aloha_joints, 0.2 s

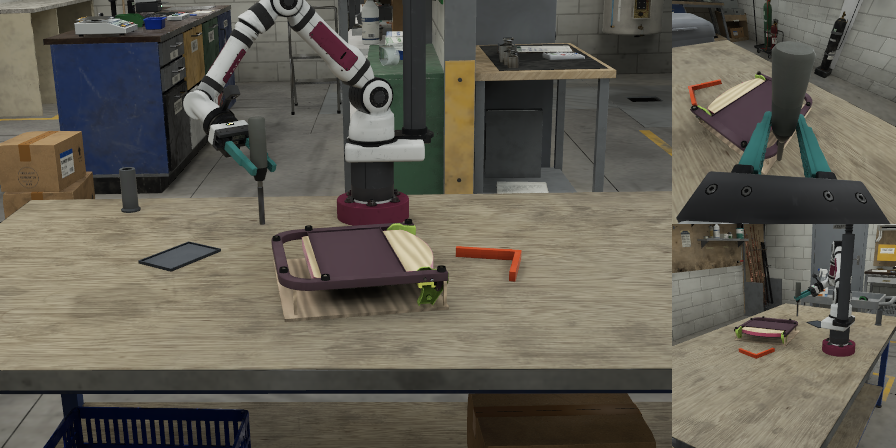R joints 63 37 105 37 94 9, 353 -209 210, 69 60 -41, 65 -76 0, 34. Camera 2108 45 635, -95 -6 -29, -5 100 -3
[1.092, 0.644, 1.839, 0.640, 1.648, 0.152, 0.42]

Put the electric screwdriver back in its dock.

[1.228, 0.604, 1.893, 0.643, 1.640, 0.147, 0.00]
